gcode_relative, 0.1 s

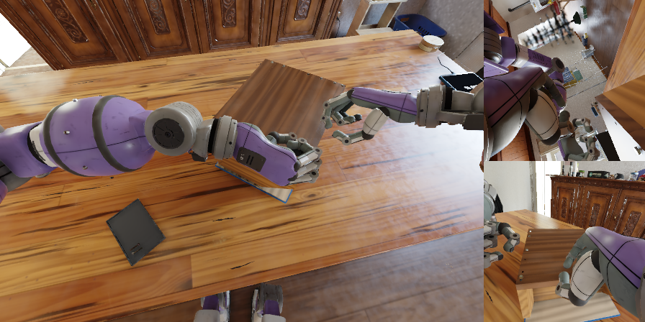R 412 -156 231, -16 52 -84, 78 58 21, 1, tips 18 35 107, 18 59 108, 6 43 74, -10 40 66. L 346 -101 264, 53 -81 -23, 84 55 0, 1, tips 18 -35 107, 18 -59 108, 7 -43 74, -10 -40 66. Base. Head 4 59. Camera 153 4 538, 51 3 -86, 7 -100 0

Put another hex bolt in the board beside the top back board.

T1 G91 G1 X0.0 Y0.0 Z0.0 A0.0 B0.0 C0.0 S1.5
T2 G91 G1 X-0.1 Y0.0 Z3.9 A0.0 B0.0 C0.0 S1.1
